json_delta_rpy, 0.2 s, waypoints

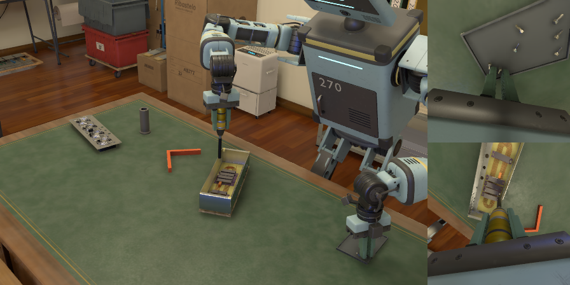R 540 -191 216, 2 3 -100, 89 -46 0, 32. L 520 377 17, 0 14 -99, -88 47 6, 11. Base. Camera 1550 775 918, -62 -62 -48, -71 70 2

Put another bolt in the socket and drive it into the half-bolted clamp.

{"right": {"position": {"x": 0.4, "y": -0.4, "z": 1.2}, "rotation": {"roll": 0.0, "pitch": -0.1, "yaw": 0.0}, "grip": 0.00}, "left": {"position": {"x": -1.1, "y": -0.2, "z": -1.8}, "rotation": {"roll": -0.2, "pitch": 0.0, "yaw": -0.1}, "grip": 0.07}, "base": {"forward": 0.0, "left": -0.2, "turn_left": 0.0}}
